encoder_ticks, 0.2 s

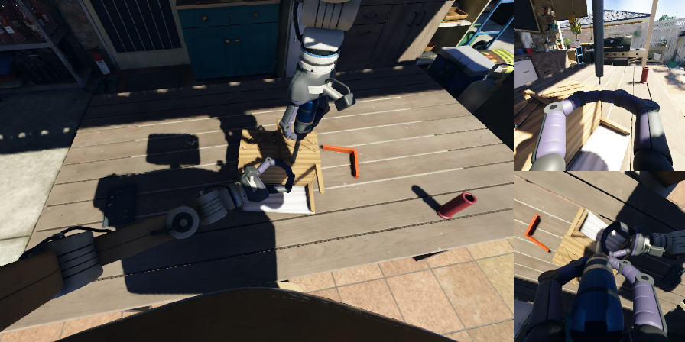R joints 121 0 -116 76 -72 36 45, 427 -95 341, 0 0 -100, -50 87 0, 23, tips 0 -21 145, 0 18 145. L joints 29 15 -72 80 8 9 123, 430 -91 202, 50 -87 -1, -87 -50 0, 0, tips 0 7 129, 0 -5 130. Torso joints 576. Base. Head 0 55. Camera 90 0 674, 57 0 -82, 0 -100 0
3428,2043,731,2917,1225,2455,2564,23,0,-21,145,0,18,145,2378,2217,1229,2958,2139,2156,3445,0,0,7,129,0,-5,130,576,0,0,2048,2048,2673

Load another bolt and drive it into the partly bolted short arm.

3429,2043,731,2917,1225,2457,2563,8,0,0,136,0,-11,130,2354,2276,1228,3016,2145,2159,3424,0,0,4,127,0,-1,128,576,0,0,2048,2048,2673
